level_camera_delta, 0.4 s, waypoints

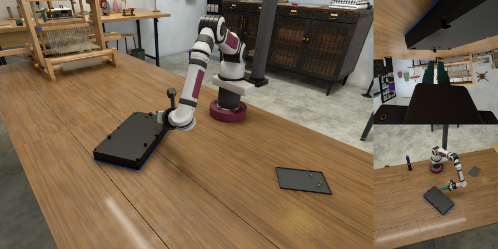R -102 441 789, -40 42 81, -92 -22 -33, 6. Camera 538, 1 52 86, 100 -1 0

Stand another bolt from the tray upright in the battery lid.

R467509575521493483494
